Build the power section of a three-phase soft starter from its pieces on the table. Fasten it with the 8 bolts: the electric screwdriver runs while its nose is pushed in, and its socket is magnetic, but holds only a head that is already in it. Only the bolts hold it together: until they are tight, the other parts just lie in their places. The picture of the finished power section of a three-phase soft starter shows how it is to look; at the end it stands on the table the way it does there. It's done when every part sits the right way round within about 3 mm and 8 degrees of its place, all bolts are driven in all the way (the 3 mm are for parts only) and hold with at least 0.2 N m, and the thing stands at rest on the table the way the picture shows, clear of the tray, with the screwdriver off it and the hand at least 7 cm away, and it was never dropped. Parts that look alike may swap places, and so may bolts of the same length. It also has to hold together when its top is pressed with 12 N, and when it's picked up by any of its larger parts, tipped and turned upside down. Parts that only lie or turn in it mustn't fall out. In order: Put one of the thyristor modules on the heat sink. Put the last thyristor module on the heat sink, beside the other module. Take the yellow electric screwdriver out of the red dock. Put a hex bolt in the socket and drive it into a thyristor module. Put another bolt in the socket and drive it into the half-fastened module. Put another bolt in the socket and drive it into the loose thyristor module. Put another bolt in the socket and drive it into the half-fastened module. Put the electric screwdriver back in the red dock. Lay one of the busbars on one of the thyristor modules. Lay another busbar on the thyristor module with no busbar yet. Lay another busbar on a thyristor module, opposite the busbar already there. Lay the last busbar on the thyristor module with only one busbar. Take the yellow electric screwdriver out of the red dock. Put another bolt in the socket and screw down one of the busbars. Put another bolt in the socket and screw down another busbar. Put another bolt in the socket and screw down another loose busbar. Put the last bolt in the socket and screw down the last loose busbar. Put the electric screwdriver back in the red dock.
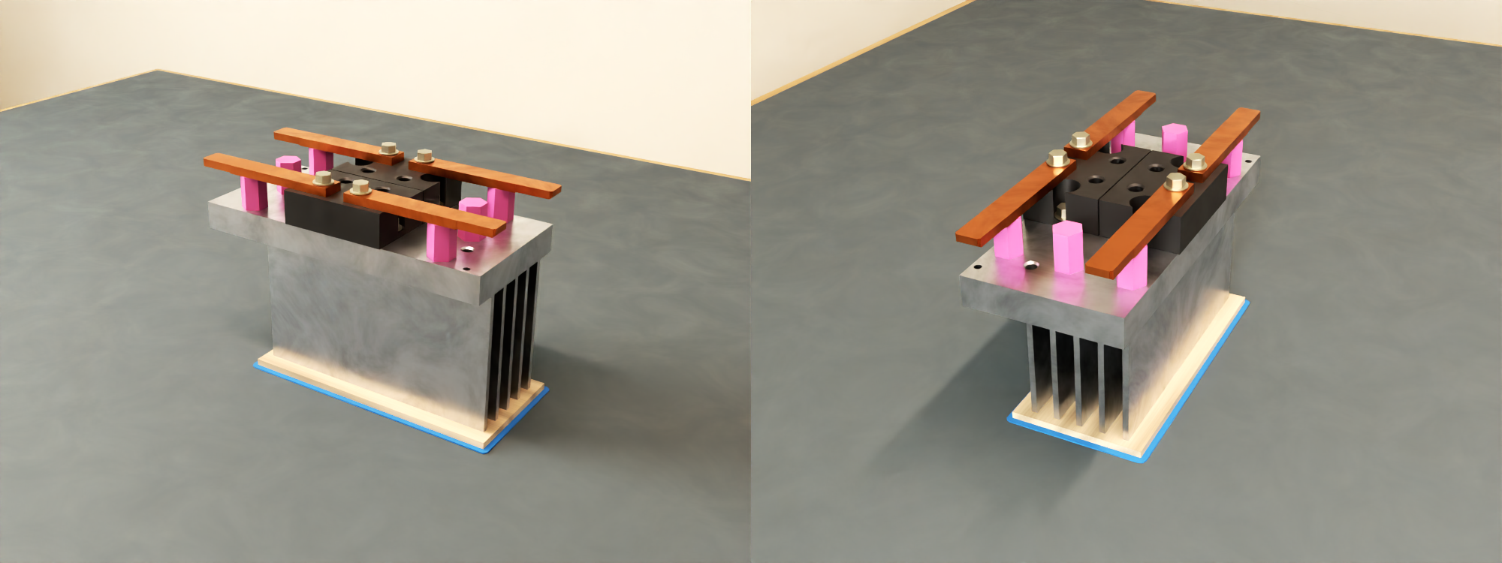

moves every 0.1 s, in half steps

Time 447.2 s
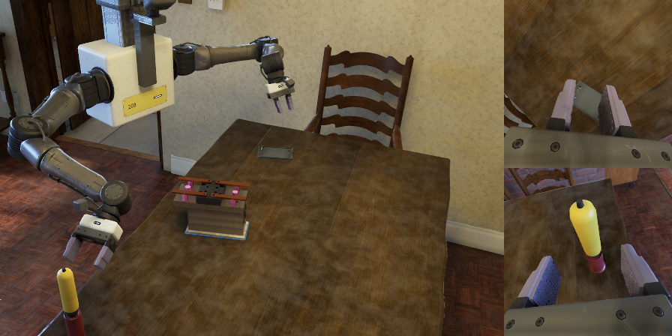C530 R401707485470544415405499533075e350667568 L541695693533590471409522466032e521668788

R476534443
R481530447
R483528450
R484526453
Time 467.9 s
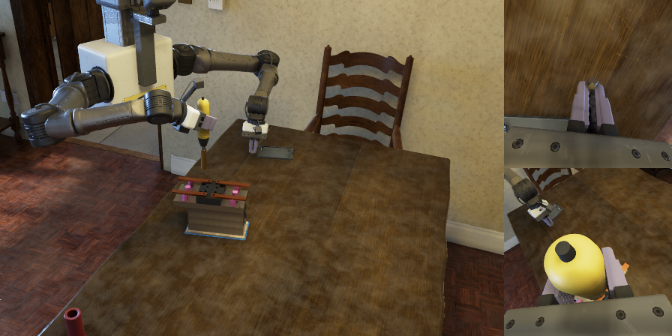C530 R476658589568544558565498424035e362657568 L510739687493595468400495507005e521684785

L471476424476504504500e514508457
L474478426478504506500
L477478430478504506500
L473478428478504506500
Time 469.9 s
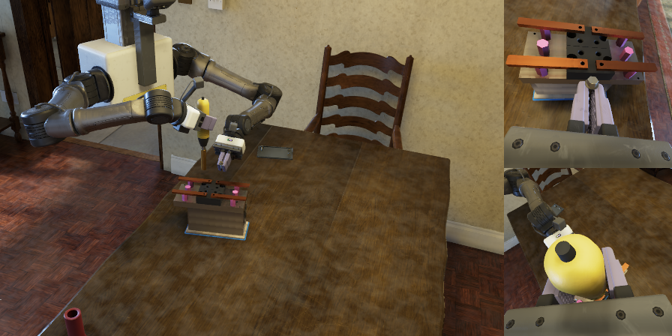C530 R476658589568544558565498424035e362656568 L483713614472543414404491526005e521701733

L471474424476504504500
L468468413474504505500
L469466407471504506500e468512425
L471472415476504504500
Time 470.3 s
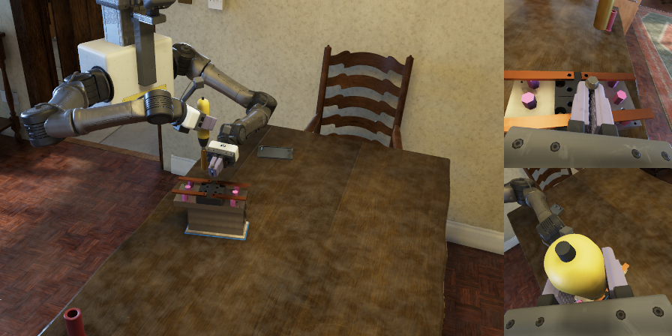C530 R476658589568545558565498424035e362656568 L476706596468525409405492531005e516705719

L475482429485502502500
L479490445
L485496459497500501500
L493498477
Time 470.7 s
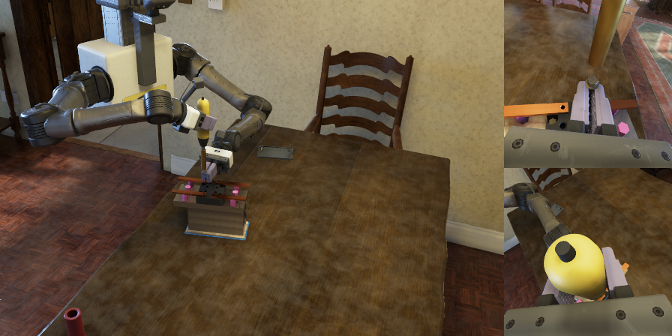C530 R476658589568545558565498424035e362656568 L472704586467520408406493532005e510704708

L498500492
hold
hold
hold
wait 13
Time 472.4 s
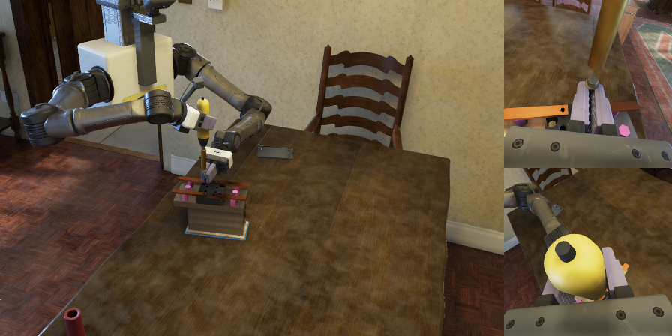C530 R476658589568544558565498424035e362656568 L472704586467520408406493532005e510704707

L499496495
L496492488
L494486487
L498486492
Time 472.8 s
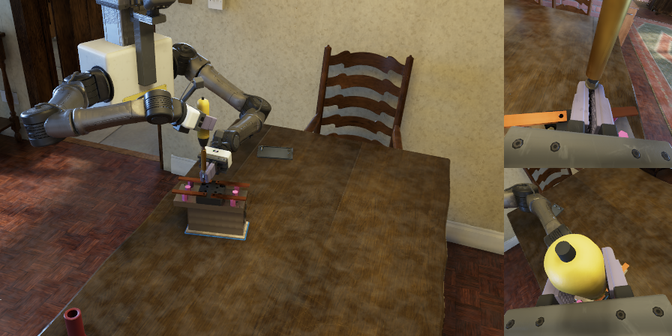C530 R476658589568545558565498424035e362656568 L471702584467520408406493532005e509703705

L499488497
L500492500
hold
L500496500500500500500
hold
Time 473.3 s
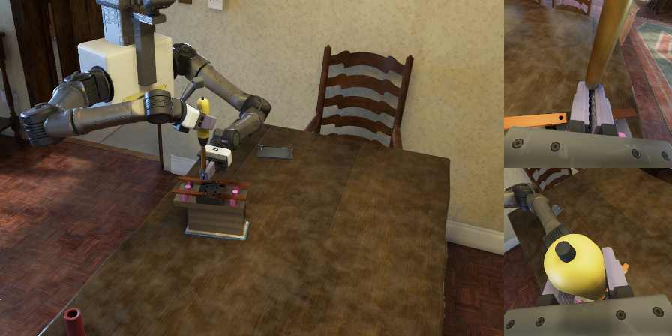C530 R475657589568544558565498424035e362656568 L471701584467521408406493532005e509703704

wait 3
L501500498
L499504497
L499504497
hold
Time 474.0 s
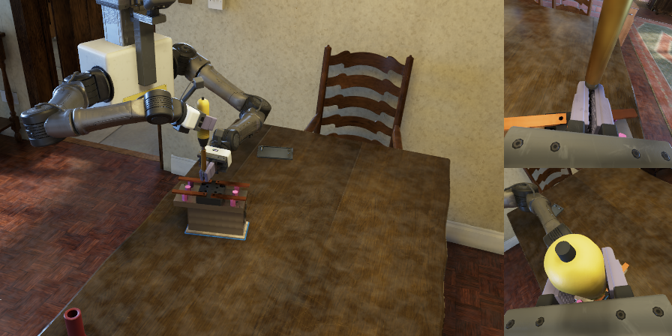C530 R476658589568545558565498424035e362656568 L471702583467520408406493532005e509703704

hold
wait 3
L501498498
L501496498
L500494500
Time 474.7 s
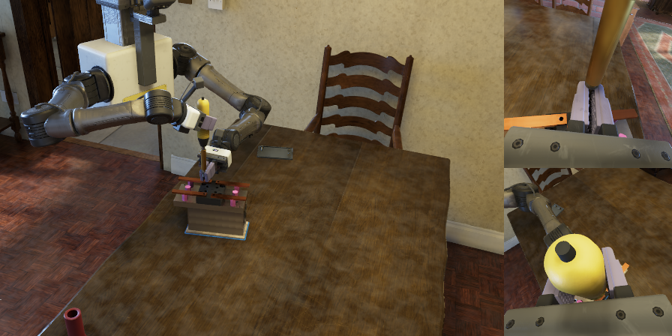C530 R476658589568545558565498424035e362656568 L471702583467521408406493532005e509703704

L500492500
L500492500
L501492498
L500492500
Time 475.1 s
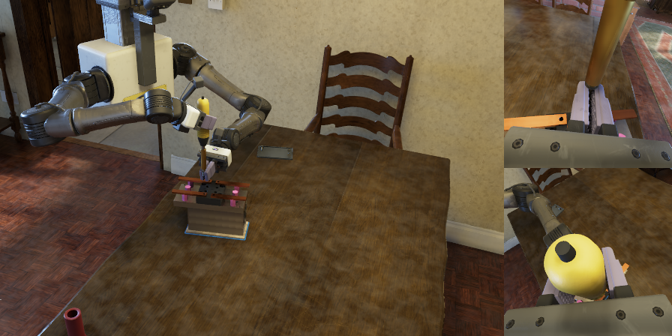C530 R475657589569544558565498424035e362656568 L471701583467521408406493532005e509702704

L500492500
L500492500
L501490498
hold
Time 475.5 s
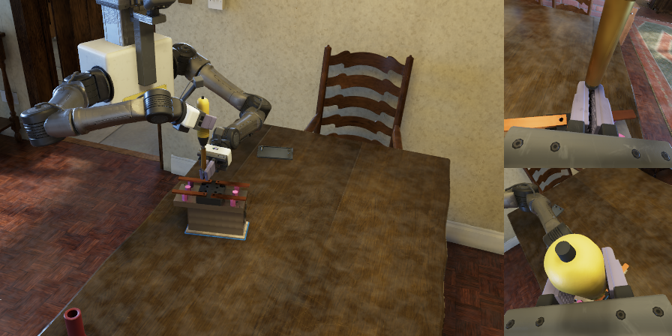C530 R475657589569544558565498424035e362656568 L471700583467521408406493532005e509702704

L500492500
hold
hold
L501500498
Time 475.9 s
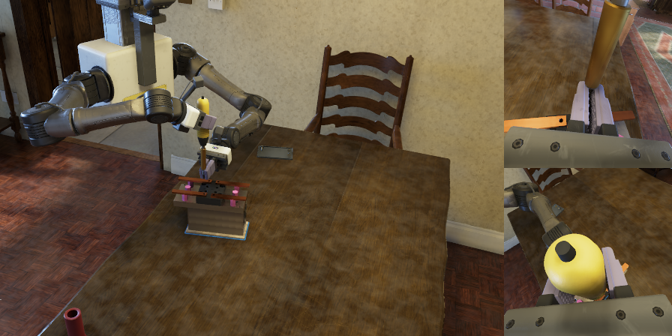C530 R475657589568545558565498424035e362656568 L471700583467521408406493532005e509702704

L500504500
L500506500
hold
hold
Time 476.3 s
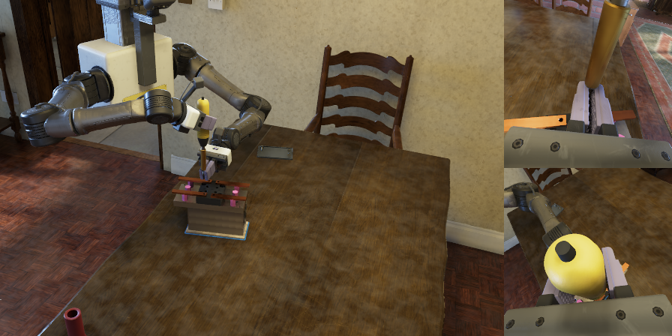C530 R475658589568545558565498424035e362656568 L471700583467520408406493532005e509702704

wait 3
L501500498500500500514
L501500498500500500510
hold
hold
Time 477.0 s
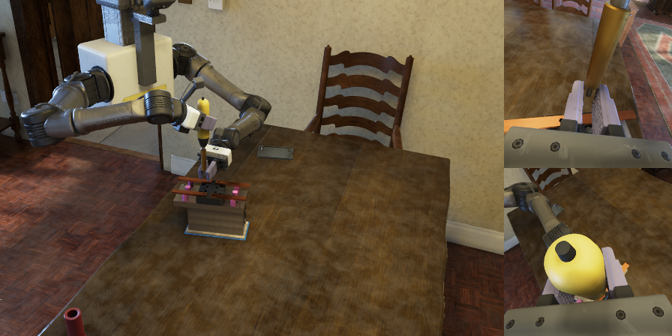C530 R476658589568545558565498424035e362656568 L471700583467520408406493532015e509702704

L500502500
L504502512
L511500525
R500512500 L517498543509500496500e526486534
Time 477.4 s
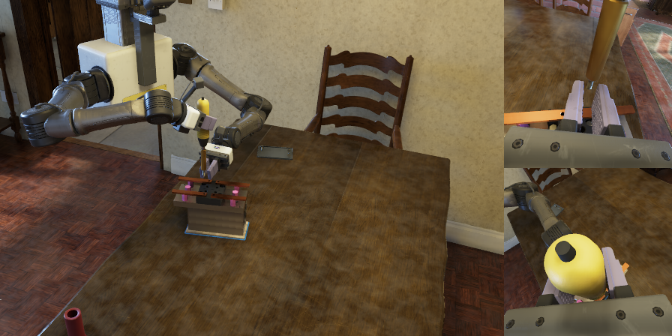C530 R476658589568545558565498424035e362656568 L472701585467520408406493532015e510703706

R502530501 L518494555520500493500
R503550499 L520490561527500490500
R500558500e494520499 L521492559529500490500
R498556499 L515492549527502490500e529446526
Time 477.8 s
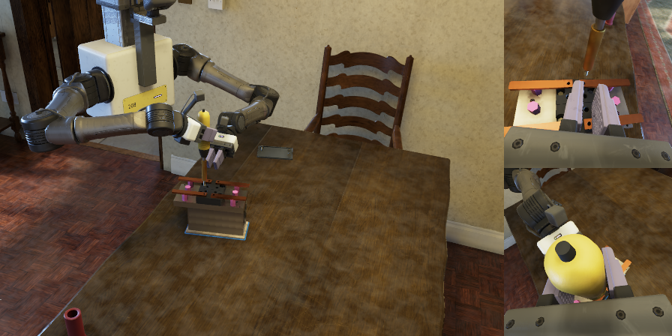C530 R476669589568544558565498424035e361660568 L476699598470540413405494531015e517696714

R500542500 L511494537520502493500
R500522500 L508492519512500496500
L503502507
hold
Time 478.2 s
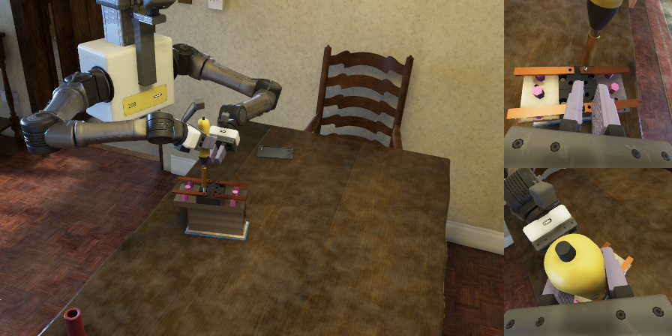C530 R476673590568544558565498424035e360662568 L477699602470547417405494530015e520690716

hold
hold
L500500500
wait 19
R499500497
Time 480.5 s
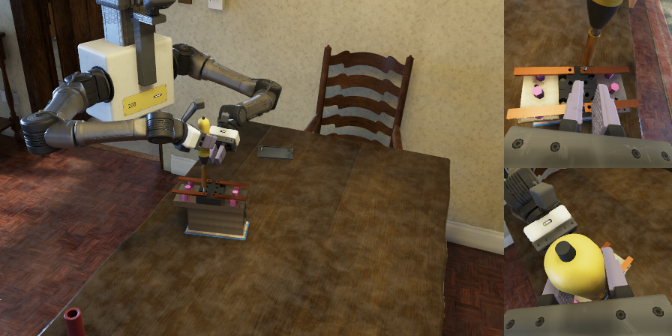C530 R476673589568544558565498424035e360662568 L477699602470547417405494530015e520690716

R499504497
R499506497
R501506498
R501506498
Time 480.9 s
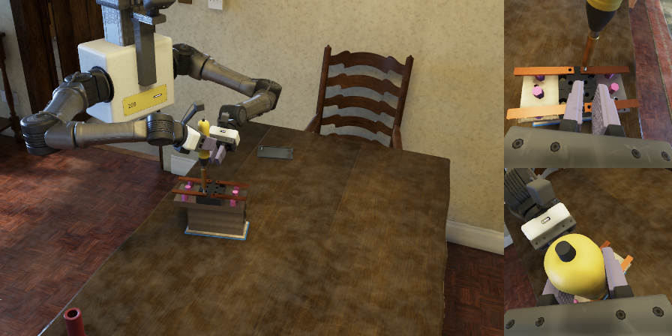C530 R476674589568544558565498424035e360662568 L477699602470547417405494530015e520690716

R500504500
R500502500
hold
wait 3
R500500500
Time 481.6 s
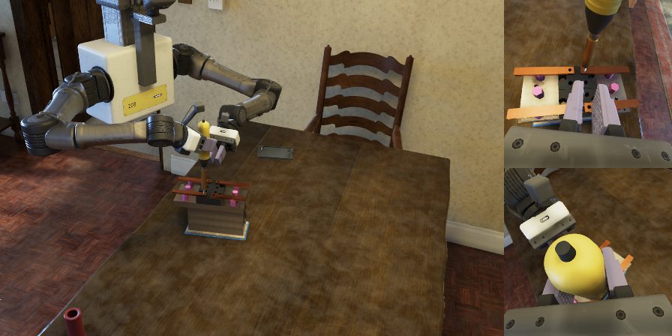C530 R476675589568545558565498424035e360663568 L477699602470547417405494530015e520690716

R500504500
R500508500
R499508497
R499508497
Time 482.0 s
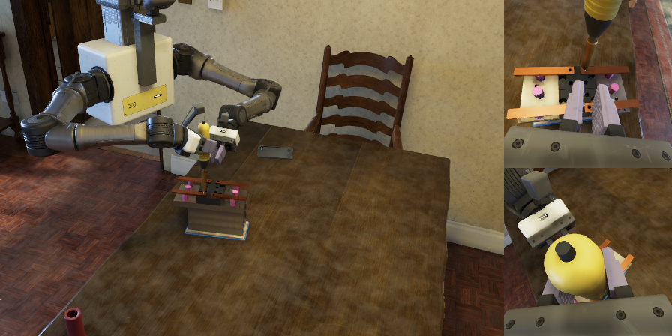C530 R476677589568545558565498424035e360664567 L477699602470547417405494530015e520690716

R500508500
R500508500
R500506500
R500508500
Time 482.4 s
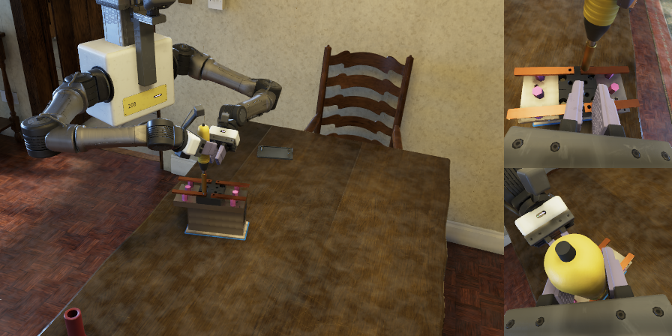C530 R476678589568544558565498424035e360664567 L477699602470547417405494530015e520690716

R500510500
R500510500
hold
R500508500
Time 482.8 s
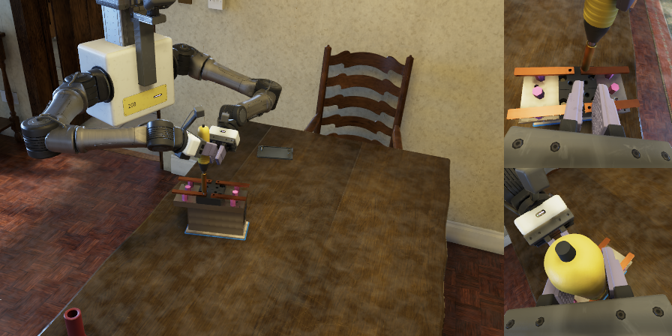C530 R476679589568544558565499424035e360665567 L477699602470547417405494530015e520690716

hold
hold
hold
hold
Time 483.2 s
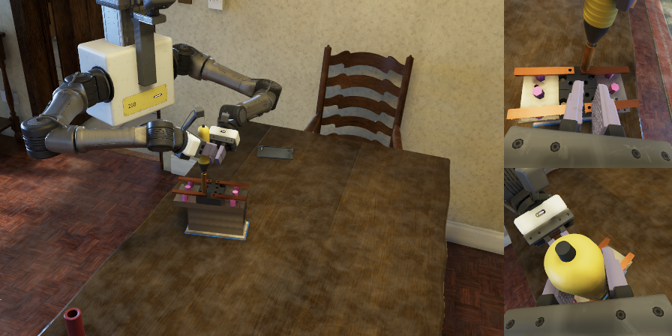C530 R476679589568544558565499424035e360665567 L477699602470547417405494530015e520690716

hold
hold
R502508501
hold
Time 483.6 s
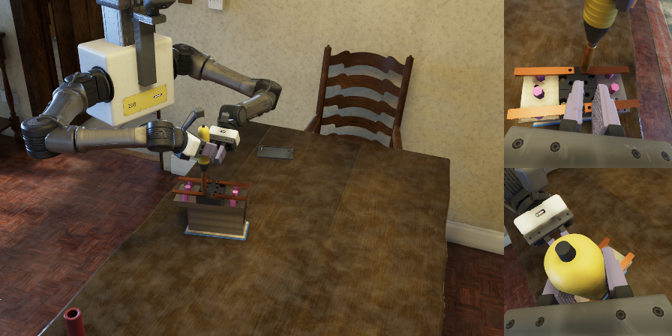C530 R476679589568544558565499424035e360665567 L477699602470547417405494530015e520690716

R500510500
hold
hold
R502508501
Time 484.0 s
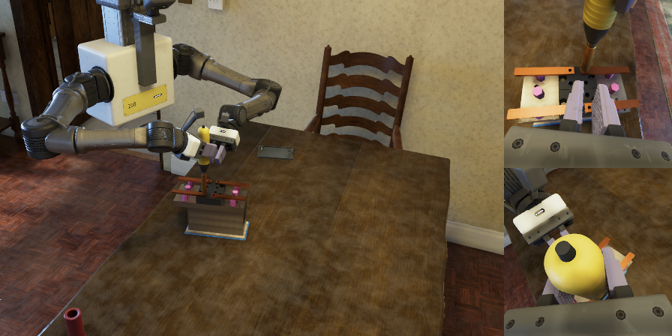C530 R476679589568544558565499424035e360665567 L477699602470547417405494530015e520690716

hold
R501510503
hold
hold
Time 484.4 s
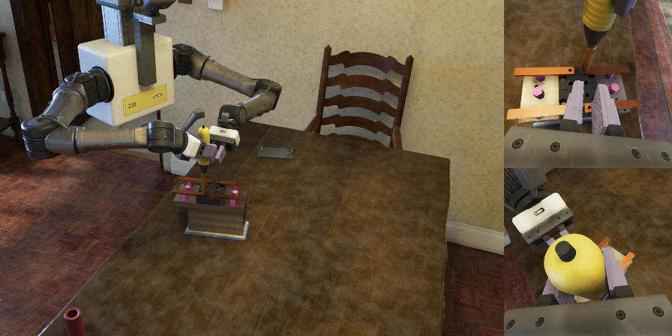C530 R476680589568545558565499424035e360665567 L477699601470547417405494530015e520690716

R500508500
R500510500
hold
hold
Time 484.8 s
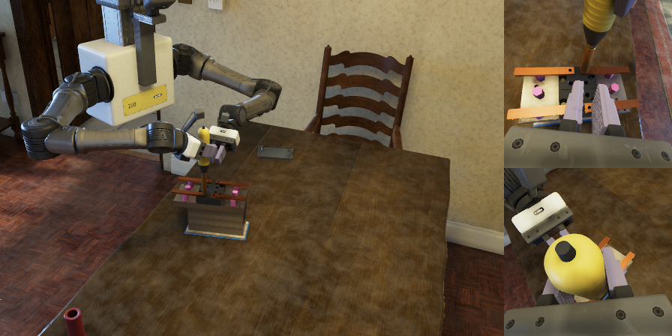C530 R476680589568544558565499424035e360665567 L477699602470547417405494530015e520690716

hold
R500510500
hold
R500510500
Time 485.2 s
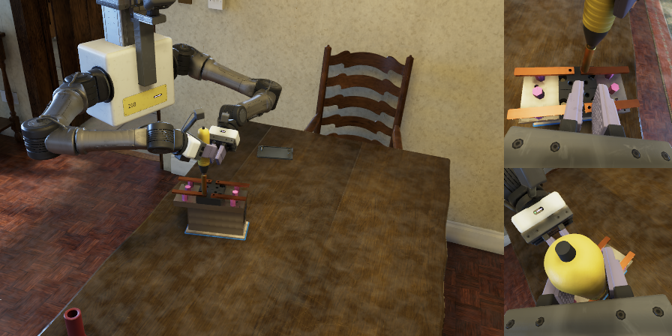C530 R476680589568544558565499424035e360666567 L477699602470547417405494530015e520690716

R499510502
hold
hold
R502510501
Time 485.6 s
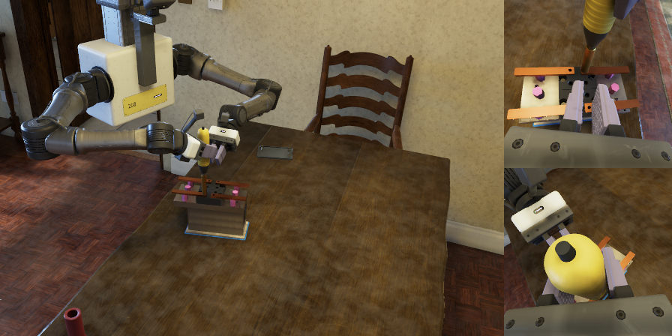C530 R476680589568544558566498425035e360666567 L477699601470547417405494530015e520690716

hold
hold
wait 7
R500504500
R499494502
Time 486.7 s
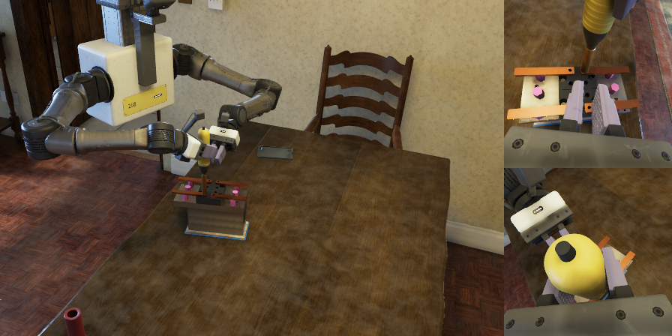C530 R476681589568544558565499424035e360666567 L477699601470547417405494530015e520690716

R499482502
R500470500
R500456500
R501458498
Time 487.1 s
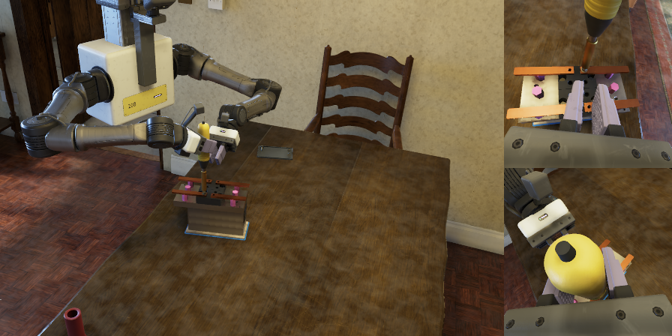C530 R476675589568545558565498424035e360663567 L477699602470547417405494530015e520690716

R501468498
hold
hold
R500498500
hold
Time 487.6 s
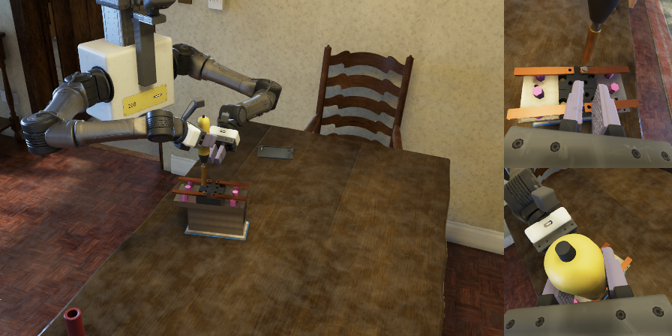C530 R476671589568545558565498424035e361662568 L477699602470547417405494530015e520690716

hold
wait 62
R500494500 L502500501499500502495
R501478498 L509502508499500509500
R508460498 L521506520499500521500
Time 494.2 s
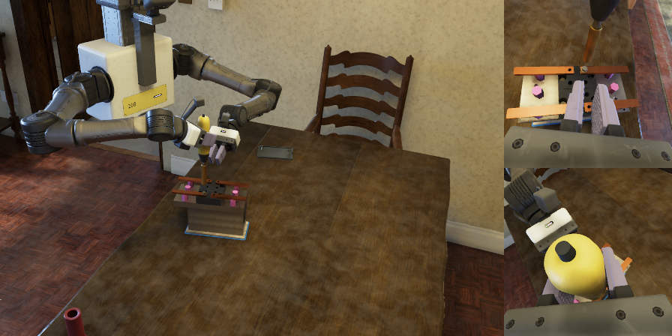C530 R476670589568545558565498424035e361661568 L478699602469546417405492530010e520690717

R523444497 L533512534499500537500
R534442497 L545518546498500550500
R535452495 L558522558498496562500
R526468495 L568524566497490571500
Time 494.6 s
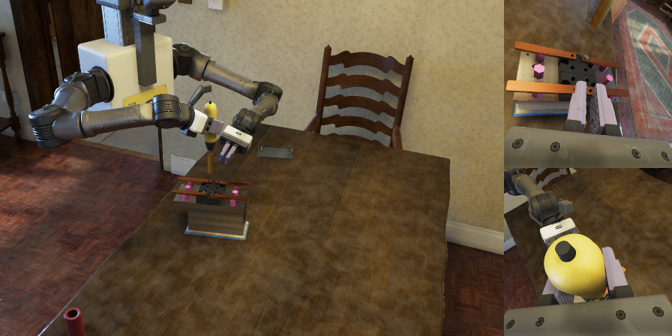C530 R482659588568545558565498424035e368657569 L488703611457533416413462530009e522699731

R514484497 L571526573496482577500
R505492499 L570528574496474577500
L567528575497466575500
L565528574499460572500
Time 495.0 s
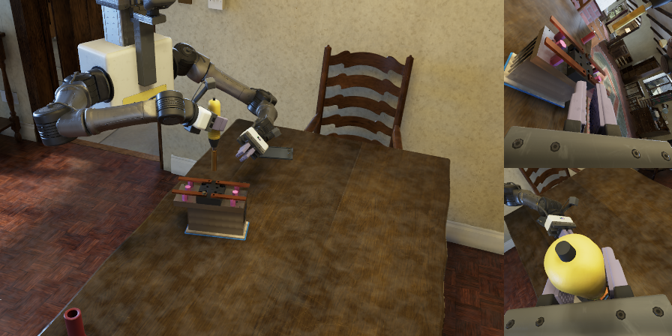C530 R483657588568545558565498424035e370656569 L501709625459511409436426520009e517715752

L564528573503456569500
L561530574507452567500
L555530575510450562500
L550530576513448559500e530400574
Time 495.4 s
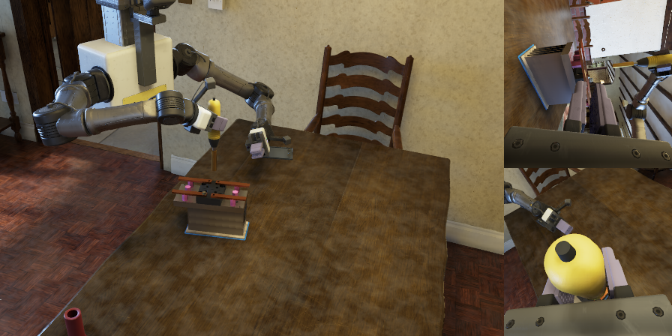C530 R483657588568545558565498424035e370656569 L515718644493501400481402500009e516712771

L548532580517446557500
L544538582523444556500
L538540585526444553500
L531538588531444553500
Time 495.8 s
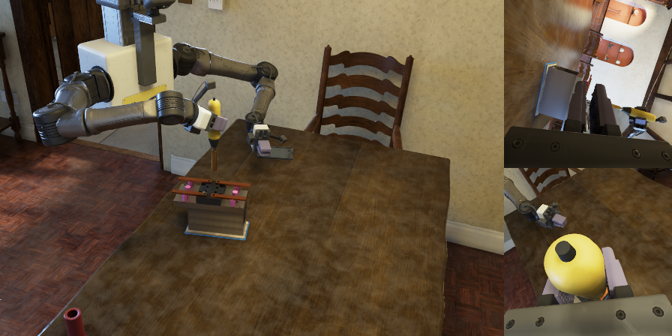C530 R483657588568544558565498424035e370656569 L522726662528520406523404487009e519694783

L524538592535446554500
L517538592538450553500
L511538591538454553500
L506536592540456554500
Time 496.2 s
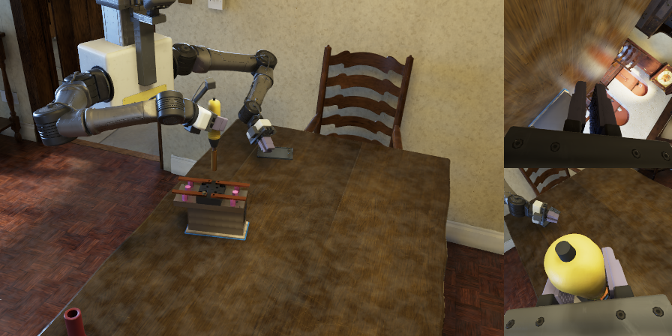C530 R483657588568544558565498424035e370656569 L524735683544556430563425480009e518685791

L499536595544458554500
L494536596545462557500
L491534597546466560500
L491532597545470562500
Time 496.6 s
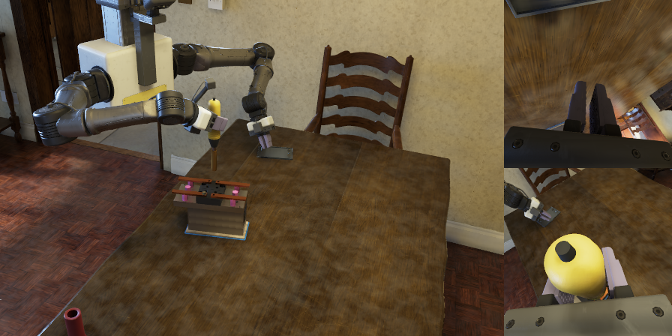C530 R483657588568544558565498424035e370656569 L521741704529589465592463485009e515679798

L487528595543476561500
L486526590538480560500
L486520573531484553500
L490516559525486543500e497492505
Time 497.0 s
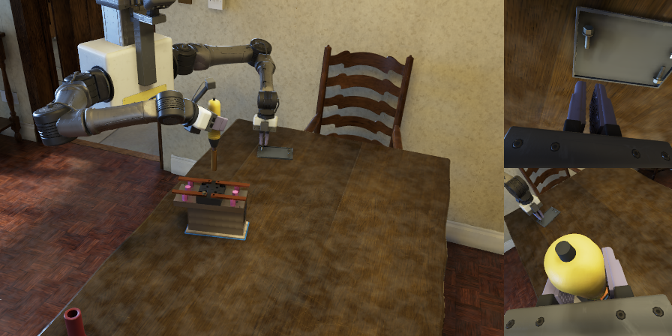C530 R483657588568544558565498424035e370656569 L517745723493599493600507495009e513677803

L494512541518490532500
L496508526511494521500
L497504512506498510500
hold
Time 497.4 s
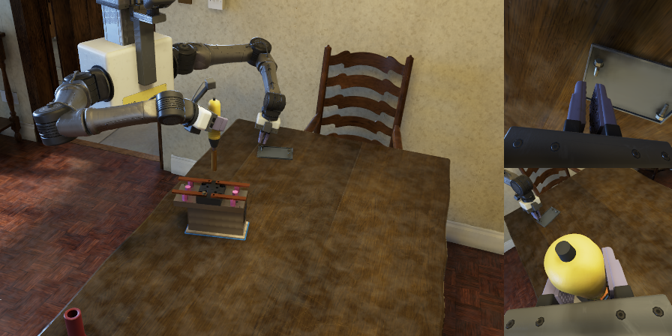C530 R483657588568545558565498424035e370655569 L516746729476597501597524502009e512676803

hold
hold
hold
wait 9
L503510499501498498500
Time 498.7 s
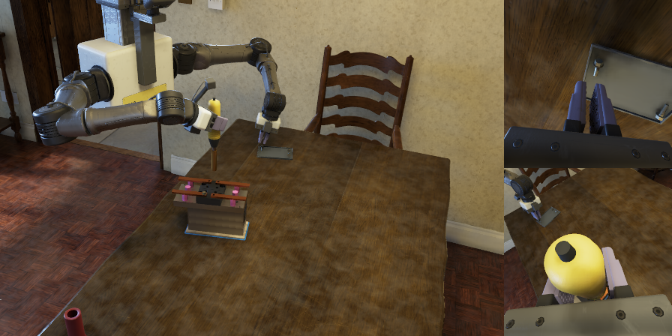C530 R483657588568544558565498424035e370655569 L516746729476597501597524502009e513676803

L503524499503494499500
L501532498503492499500
L501534498501492498500
L500530500
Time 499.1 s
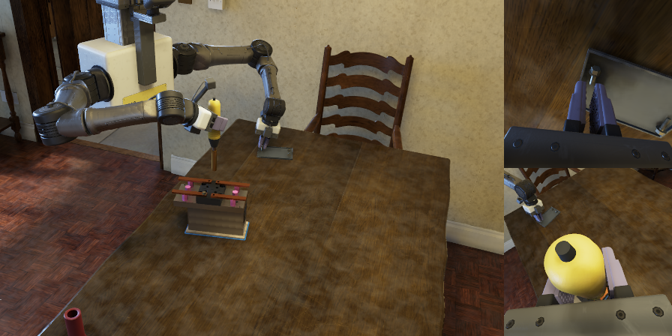C530 R483657588568545558565498424035e370655569 L516753729477597502597523507009e513678801

L500524500500498500500
L500520500
L501518498
L503512499500500496500
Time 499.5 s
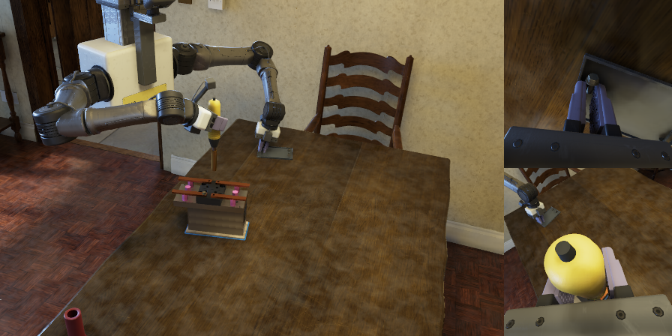C530 R483657588568545558565498424035e370655569 L516756729477597502597523508009e514679800

L503506502501500487500
L503502502501500479500
L505504503499500474500
L505502503498500476500
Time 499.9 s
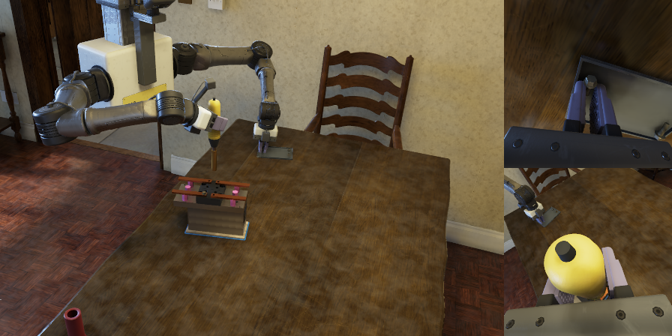C530 R483657588568545558565498424035e370655569 L517758729492600502599508508009e513679801

L505502503501500479500
L503502502500500488500
hold
hold
